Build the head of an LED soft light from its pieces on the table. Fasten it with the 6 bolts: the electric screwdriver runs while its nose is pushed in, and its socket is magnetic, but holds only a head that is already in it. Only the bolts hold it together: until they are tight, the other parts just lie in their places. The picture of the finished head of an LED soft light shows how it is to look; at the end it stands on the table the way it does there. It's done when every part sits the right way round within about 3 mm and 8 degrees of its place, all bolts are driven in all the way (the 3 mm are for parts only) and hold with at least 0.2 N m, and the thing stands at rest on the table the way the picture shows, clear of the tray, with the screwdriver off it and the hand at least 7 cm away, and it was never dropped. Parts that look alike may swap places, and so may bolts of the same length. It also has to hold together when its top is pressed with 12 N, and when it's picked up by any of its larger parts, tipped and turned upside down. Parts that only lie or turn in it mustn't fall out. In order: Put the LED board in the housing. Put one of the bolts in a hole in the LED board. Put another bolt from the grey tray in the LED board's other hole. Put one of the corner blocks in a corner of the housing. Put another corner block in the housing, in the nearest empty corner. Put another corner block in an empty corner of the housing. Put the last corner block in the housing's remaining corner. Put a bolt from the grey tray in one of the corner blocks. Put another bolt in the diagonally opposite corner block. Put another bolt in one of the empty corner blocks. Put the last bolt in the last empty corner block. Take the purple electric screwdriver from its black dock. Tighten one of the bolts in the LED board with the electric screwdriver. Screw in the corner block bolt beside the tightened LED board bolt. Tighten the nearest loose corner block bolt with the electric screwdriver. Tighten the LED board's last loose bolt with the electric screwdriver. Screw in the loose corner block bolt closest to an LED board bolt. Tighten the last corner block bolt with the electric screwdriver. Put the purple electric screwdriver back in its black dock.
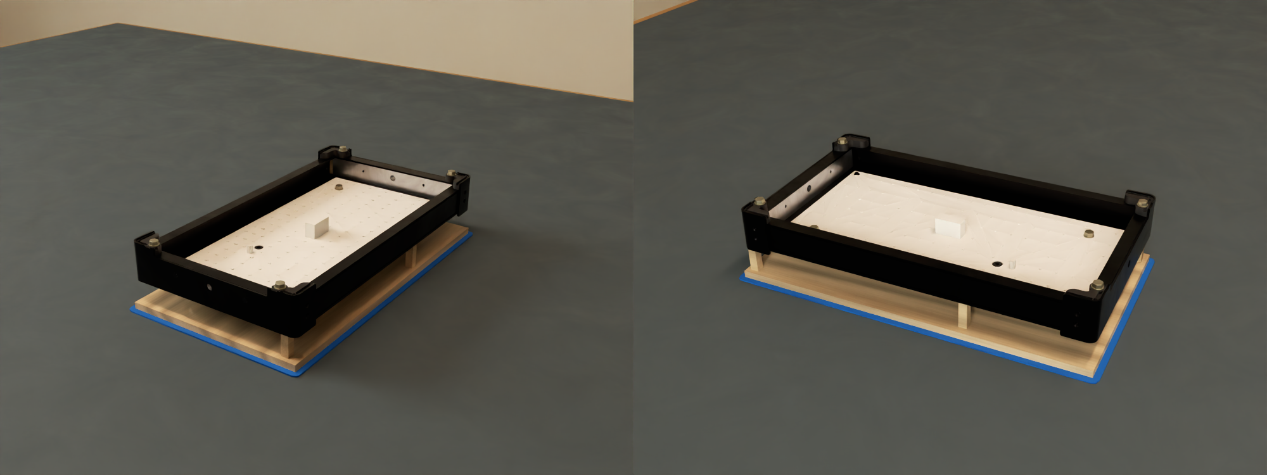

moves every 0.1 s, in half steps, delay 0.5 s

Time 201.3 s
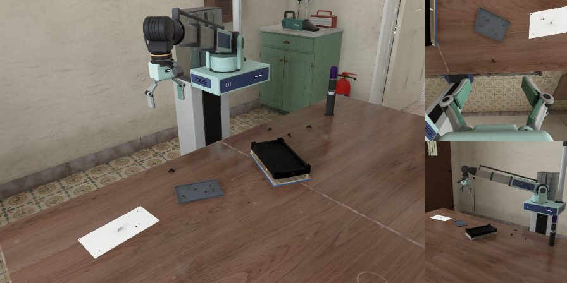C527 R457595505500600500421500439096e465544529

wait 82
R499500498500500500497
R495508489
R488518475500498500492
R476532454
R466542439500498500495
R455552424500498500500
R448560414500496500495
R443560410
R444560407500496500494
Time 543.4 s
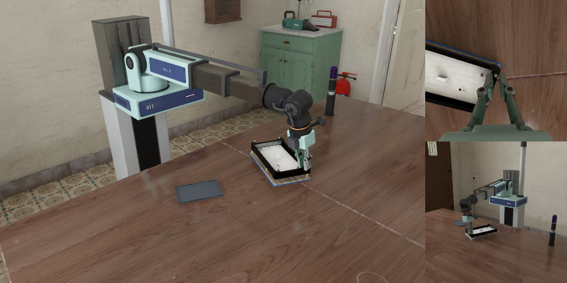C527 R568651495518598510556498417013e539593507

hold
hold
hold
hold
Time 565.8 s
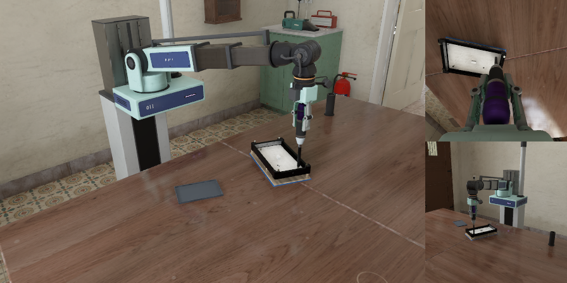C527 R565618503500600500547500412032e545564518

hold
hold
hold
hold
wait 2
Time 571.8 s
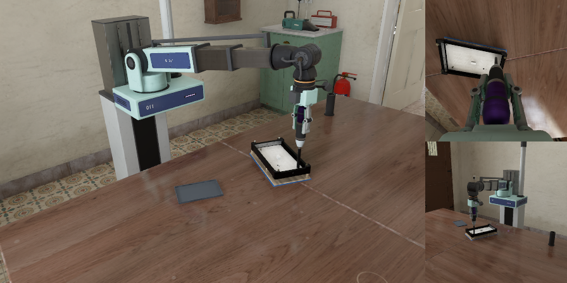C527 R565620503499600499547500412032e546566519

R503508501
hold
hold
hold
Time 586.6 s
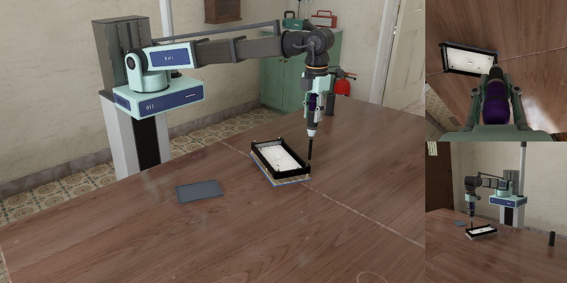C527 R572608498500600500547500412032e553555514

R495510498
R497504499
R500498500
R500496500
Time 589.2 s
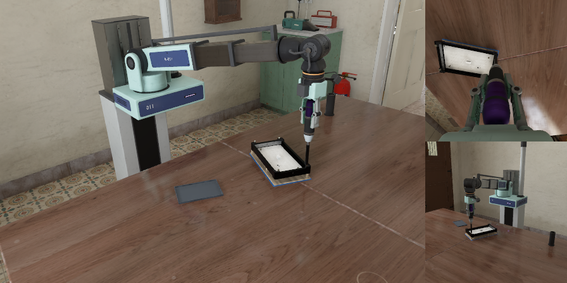C527 R570613497501600500547500412032e550559513

hold
R504504498
R505504497
R505506497
R505506497
R502506499
R502504499
hold
R502506499
hold
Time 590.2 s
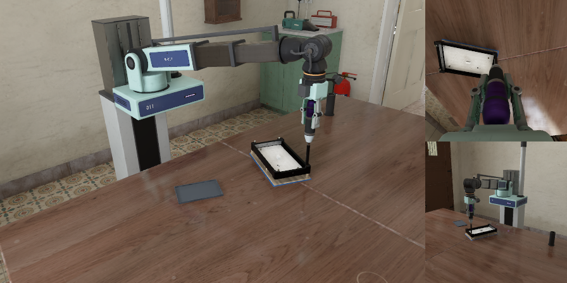C527 R570613497500600500547500412032e551560512

R502506499
R502506499
hold
R502506499
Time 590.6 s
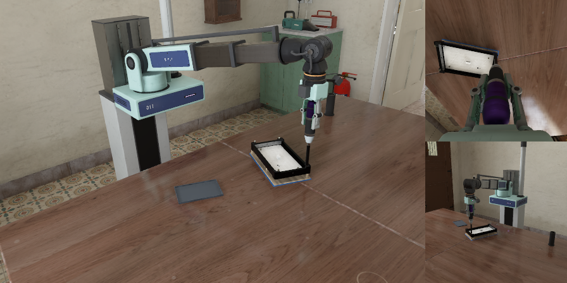C527 R570614497500600500547500412032e551560512

R500508500
hold
R498506501
R498506501
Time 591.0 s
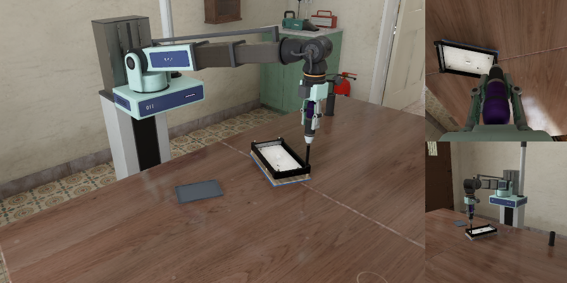C527 R570614497500600500547500412032e552560512

R500508500
R500508500
hold
hold
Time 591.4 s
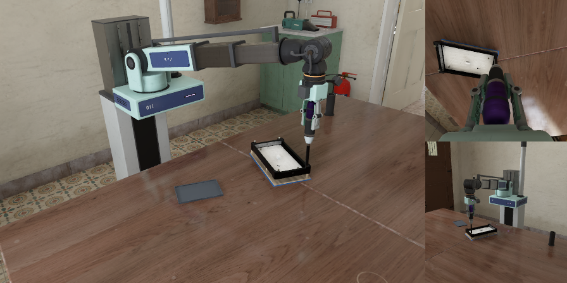C527 R570614497500600500547500412032e551561512

R500508500
hold
hold
hold
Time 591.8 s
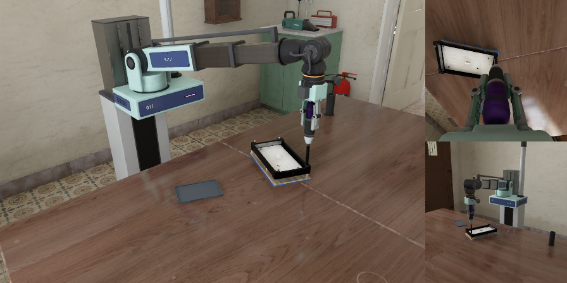C527 R570614497500600500547500412032e551561513

R502508499
hold
hold
R500508500
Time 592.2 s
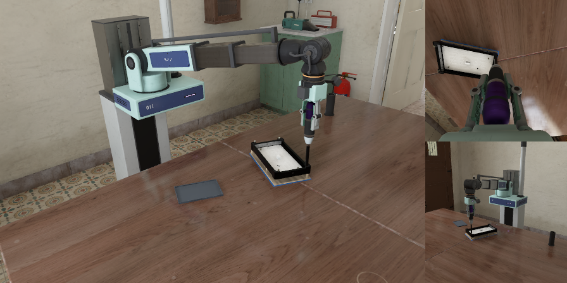C527 R570615497500600500547499412032e551561513

hold
R500508500
hold
R502510499
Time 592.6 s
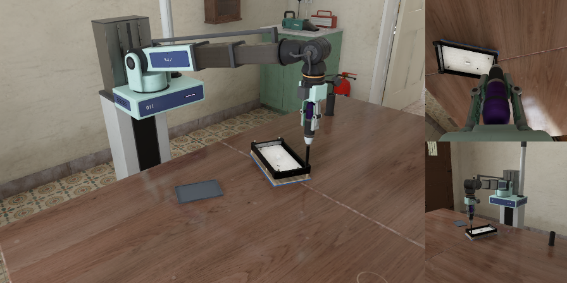C527 R570615497500600500547500412032e551561513

hold
hold
hold
hold
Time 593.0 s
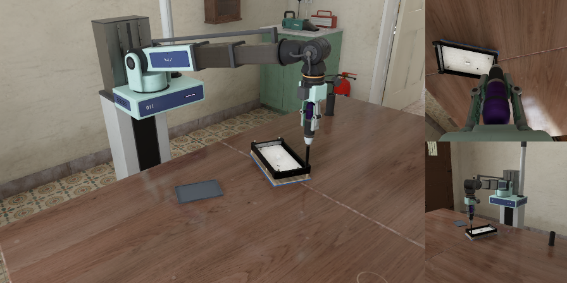C527 R570615497500600500547499412032e551561513

hold
R500508500
hold
hold
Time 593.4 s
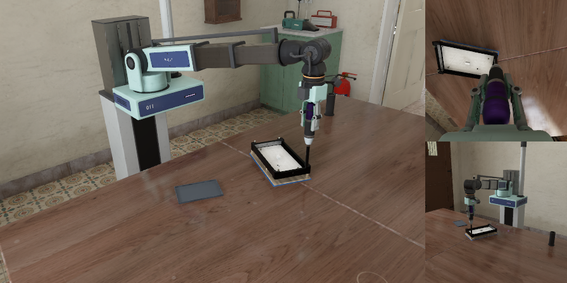C527 R570615497500600500547500412032e551561513

hold
hold
hold
R502508499
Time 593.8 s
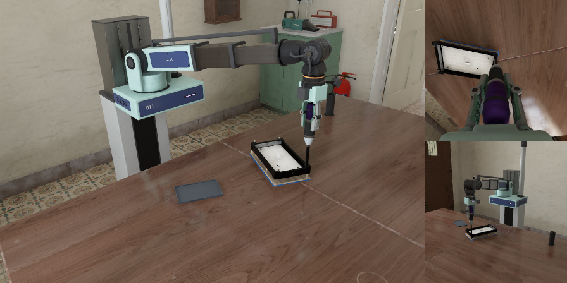C527 R570615497500600500547500412032e551561513

hold
hold
hold
hold
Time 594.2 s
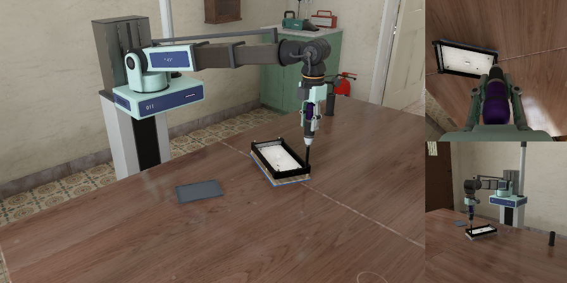C527 R570615497500600500548500412032e551562513

R500508500
hold
hold
hold
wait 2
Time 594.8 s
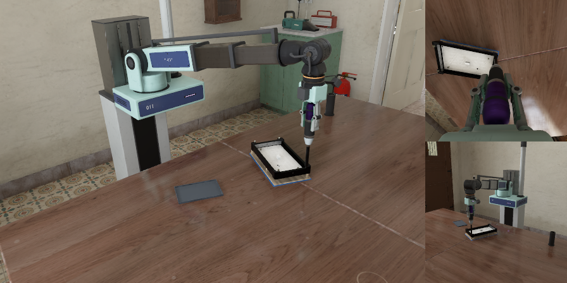C527 R570615497500600500547500412032e551562513

hold
hold
hold
hold
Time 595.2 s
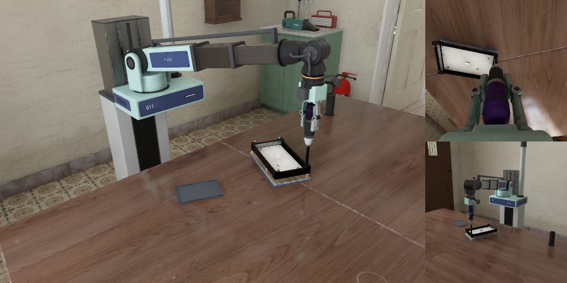C527 R570615497500600500547499412032e551562513

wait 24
R502506499
R502500499
R502488499
R501472502
R494460501
R468454493
R439466485
R419480479
R414488479
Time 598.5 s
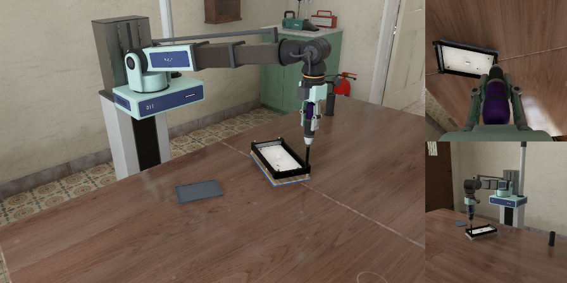C527 R570614497500600500547500412032e551560513

R422492480
R434498483
R455504489
R471508494
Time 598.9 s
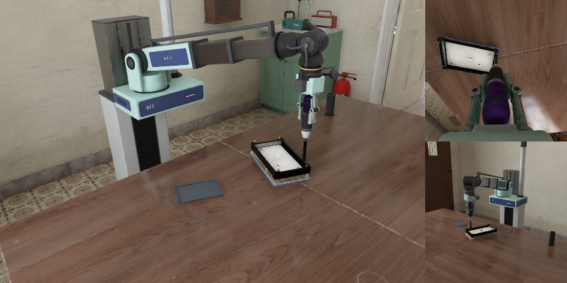C527 R564608495500600500547500412032e543555511

R486506498
hold
hold
R500498500
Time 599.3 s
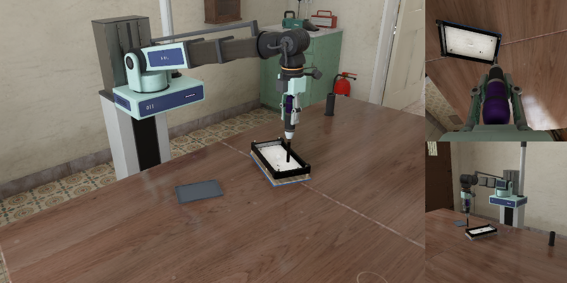C527 R551607492501600500547500412032e532555509

hold
hold
hold
hold
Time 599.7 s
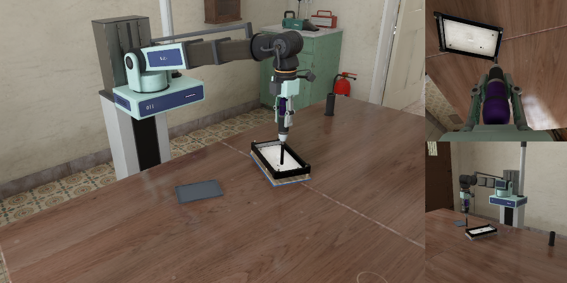C527 R548608492500600500547500412032e530556509

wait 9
R498502501
R496508502
R497514504
R497510504
hold
hold
R498500501
hold
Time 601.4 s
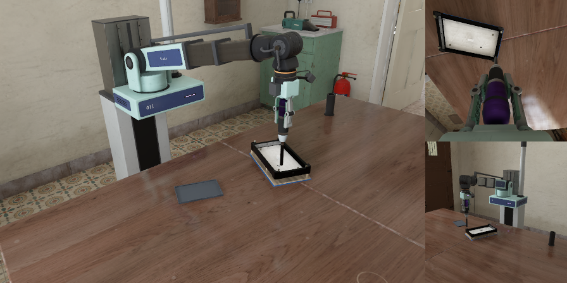C527 R548610492500600500547500412032e530557510

R500500500
hold
hold
R500500500
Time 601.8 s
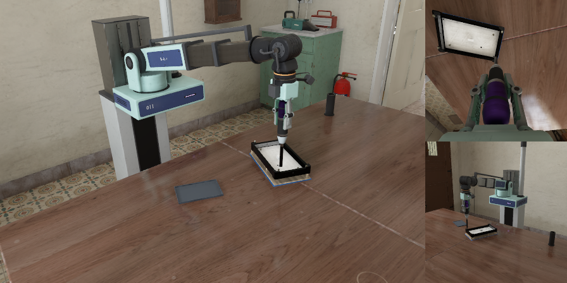C527 R547611492500600500547500412032e530558510

hold
hold
hold
hold
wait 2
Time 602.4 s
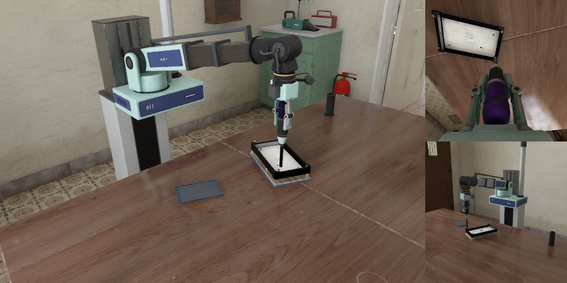C527 R548611492500600500547500412032e530558510

hold
hold
R500500500
R500502500
hold
R498502501
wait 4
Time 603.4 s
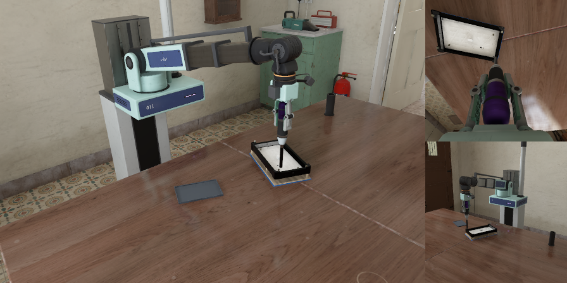C527 R548612492500600500547500412032e530559510

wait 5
R500500500
hold
hold
R500500500
hold
R501500502
hold
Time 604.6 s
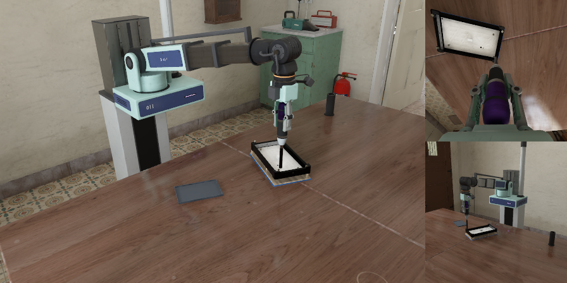C527 R547612492500600500547500412032e530559510

hold
R500498500
hold
hold
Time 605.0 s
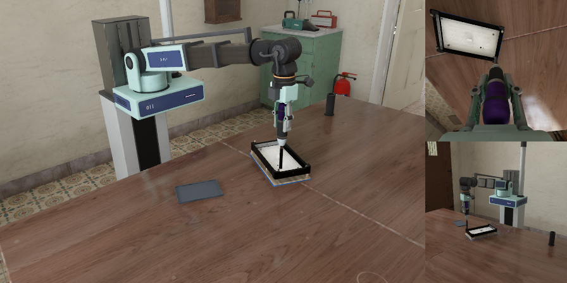C527 R547613492500600500547500412032e530559510

hold
R500500500
hold
R500502500
hold
R498502501
hold
R500500500
hold
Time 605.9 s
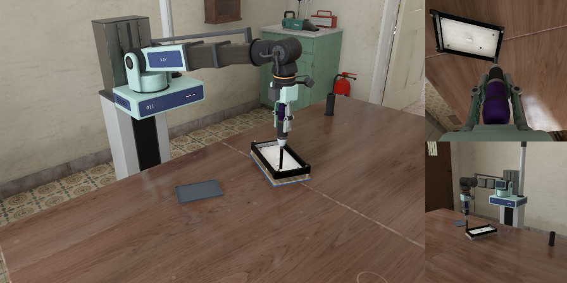C527 R548613492500600500547500412032e530560510

hold
hold
hold
hold
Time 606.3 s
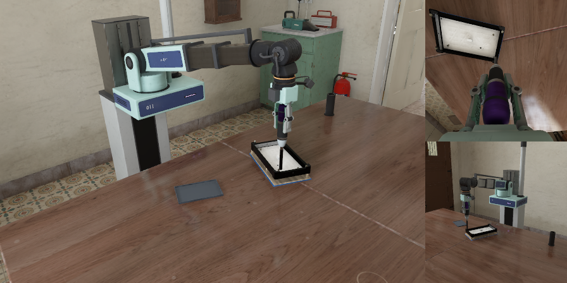C527 R547614492500600500547500412032e530560510

hold
R498500501
hold
hold
R500500500
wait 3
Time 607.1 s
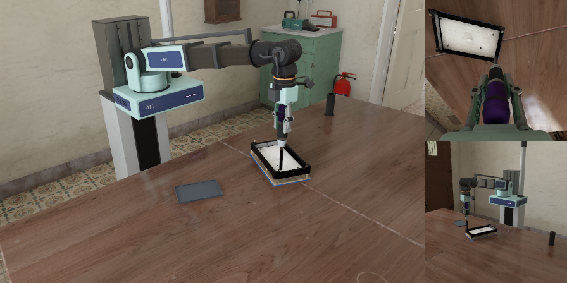C527 R547614492500600500547500412032e530560510

hold
hold
R500498500
hold
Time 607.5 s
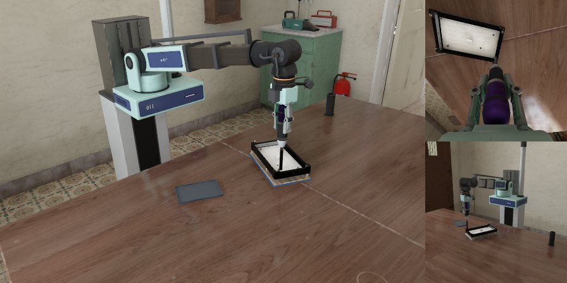C527 R547614492500600500547500412032e530561510

hold
R500496500
R500492500
R500486500
